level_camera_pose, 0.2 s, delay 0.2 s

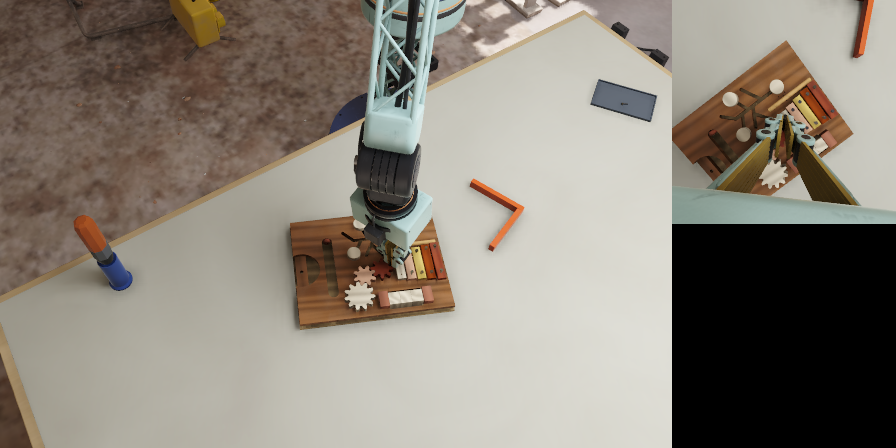R 104 1043 612, 10 99 12, 79 -1 -61, 5. Base. Camera 1103, -1 83 55, 100 1 0
R526761403510599512579499439005 B500500500

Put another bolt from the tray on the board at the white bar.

R526760403511599512579499439000
